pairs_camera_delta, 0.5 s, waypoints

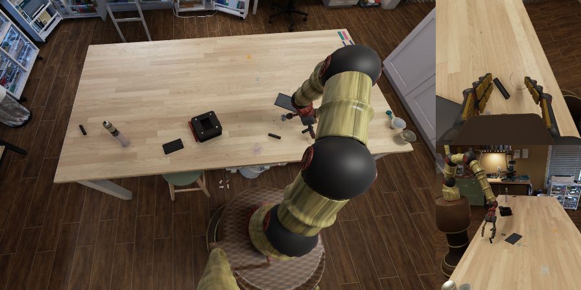R 508 -86 1042, 54 40 74, -10 90 -41, 80. Base. Camera 970, 0 -42 -91

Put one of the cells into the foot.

position x=-4 y=-14 z=+2 rotation rx=+9.6 ry=-3.2 rz=+43.5 | base forward=+0 left=+0 turn_left=+0.0
